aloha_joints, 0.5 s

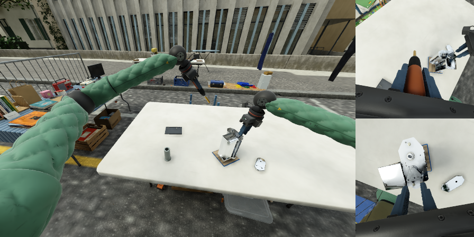R joints 76 59 -73 114 -90 89 22, 708 -282 238, 0 16 -99, 53 -84 -13, 25. L joints 88 33 -69 97 -89 72 -2, 856 -12 447, 27 -55 -79, -90 -43 -1, 30. Torso joints 666. Base. Camera 153 10 683, 82 12 -56, 14 -99 0
[1.532, 0.576, -1.207, 1.687, -1.559, 1.250, -0.027, 0.27, 1.329, 1.035, -1.279, 1.991, -1.566, 1.561, 0.378, 0.22, 0.666, 0.000, 0.000, 0.000]

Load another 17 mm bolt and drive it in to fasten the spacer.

[1.532, 0.577, -1.206, 1.688, -1.559, 1.249, -0.027, 0.00, 1.304, 1.038, -1.292, 1.995, -1.596, 1.546, 0.399, 0.22, 0.666, 0.000, 0.000, 0.000]
